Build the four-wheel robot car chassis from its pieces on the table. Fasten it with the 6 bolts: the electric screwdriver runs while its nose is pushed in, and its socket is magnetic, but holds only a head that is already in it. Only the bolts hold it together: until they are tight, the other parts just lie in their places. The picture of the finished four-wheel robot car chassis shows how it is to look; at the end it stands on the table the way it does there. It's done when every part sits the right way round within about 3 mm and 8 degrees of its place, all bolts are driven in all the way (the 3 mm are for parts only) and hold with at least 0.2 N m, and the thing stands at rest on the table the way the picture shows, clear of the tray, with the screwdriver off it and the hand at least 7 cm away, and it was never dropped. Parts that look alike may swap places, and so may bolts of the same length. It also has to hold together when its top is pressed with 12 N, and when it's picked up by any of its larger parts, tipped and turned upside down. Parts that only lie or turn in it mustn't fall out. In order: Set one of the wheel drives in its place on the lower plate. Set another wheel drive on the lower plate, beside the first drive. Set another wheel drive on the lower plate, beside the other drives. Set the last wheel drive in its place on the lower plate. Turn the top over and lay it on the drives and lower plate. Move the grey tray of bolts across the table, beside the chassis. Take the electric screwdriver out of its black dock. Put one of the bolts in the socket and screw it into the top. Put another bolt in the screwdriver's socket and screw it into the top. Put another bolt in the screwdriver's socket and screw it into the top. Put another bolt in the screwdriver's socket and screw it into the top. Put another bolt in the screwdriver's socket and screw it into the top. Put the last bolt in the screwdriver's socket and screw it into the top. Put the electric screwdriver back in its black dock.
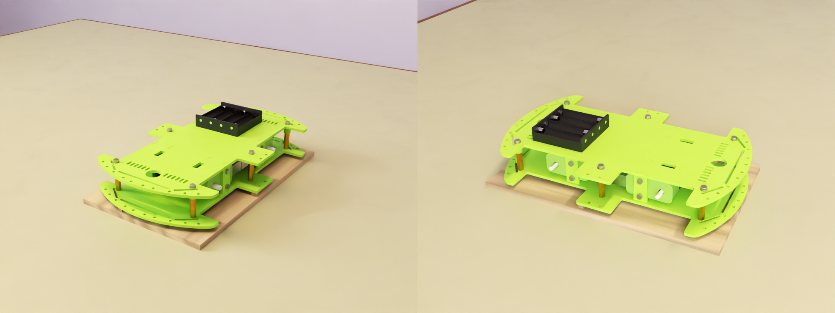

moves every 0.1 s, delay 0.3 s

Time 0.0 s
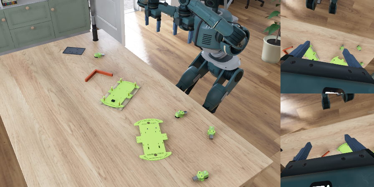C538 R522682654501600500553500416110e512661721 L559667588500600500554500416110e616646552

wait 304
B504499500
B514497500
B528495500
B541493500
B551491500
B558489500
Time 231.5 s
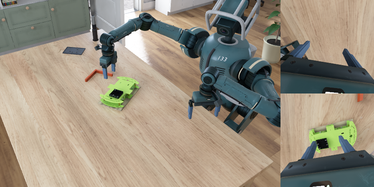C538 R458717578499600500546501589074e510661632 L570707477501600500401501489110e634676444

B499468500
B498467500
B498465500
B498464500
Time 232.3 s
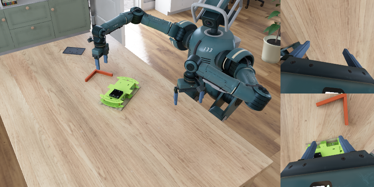C538 R445718602499600500546501589074e497661656 L556707502501600500401501489110e621676468

B497460500
B497460500
B498459500
B498459500
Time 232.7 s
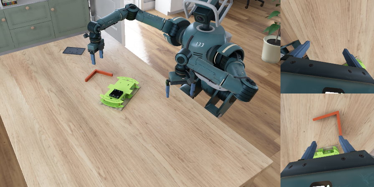C538 R437718617499600500546501589074e489661670 L548707516501600500401501489110e613676483

L500500500 B498459500
B498459500
B498458500
B497458500
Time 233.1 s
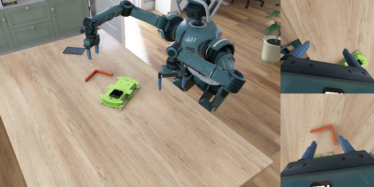C538 R428718632499600500546501589074e480661686 L540707532501600500401501489110e605676498

B497459500
B498459500
B498460500
B498461500
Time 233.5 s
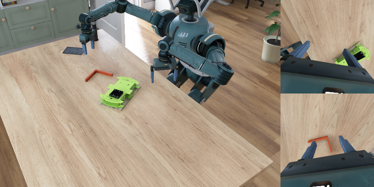C538 R420718648499600500546501589074e472661701 L532707547501600500401501489110e596676514

B498461500
B498462500
B498462500
B498464499
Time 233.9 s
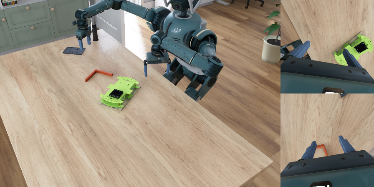C538 R412717663499600500546501589074e464661716 L523707562501600500401501489110e588676529

B498465499
B498466500
B498467501
B498468500
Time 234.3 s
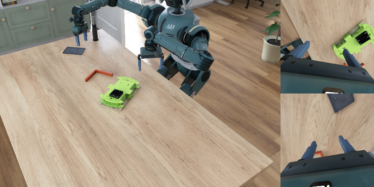C538 R404717677499600500546501589074e456661731 L516707576501600500401501489110e580676543

B498470500
B498471500
B498473500
B499475500
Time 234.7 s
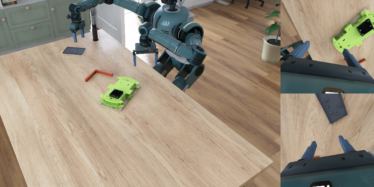C538 R397717689499600500546501589074e449661743 L509707589501600500401501489110e574676555

B499476500
B499478500
B499480500
B499482500
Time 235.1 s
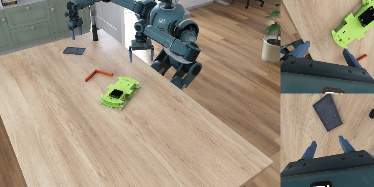C538 R392717699499600500546501589074e444661753 L504707598501600500401501489110e568676566

B499484500
B499486500
B499488500
B499490500
